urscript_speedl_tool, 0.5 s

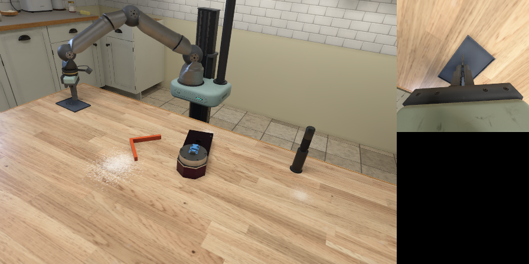R -579 576 1166, -1 100 0, 21 0 -98, 6. Base. Camera 617, 4 53 85, 100 -8 0

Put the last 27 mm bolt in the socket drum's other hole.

speedl(in_tool([0.104, 0.112, -0.071, 0.00, -0.28, -0.07]), a=5)
rq_move(255)
set_base([0.000, 0.000, 0.000])
